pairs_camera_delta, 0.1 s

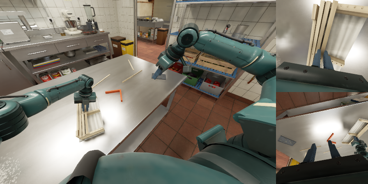R 102 -90 482, -32 49 81, -65 50 -56, 40. L -343 110 599, -30 80 51, 84 -2 54, 10. Base. Head -24 42. Camera 536, 0 -74 -67

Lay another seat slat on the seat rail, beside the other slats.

R: position x=+0 y=+0 z=+0 | L: position x=-1 y=+2 z=+2 rotation rx=+0.1 ry=+0.0 rz=+0.0 grip=-10
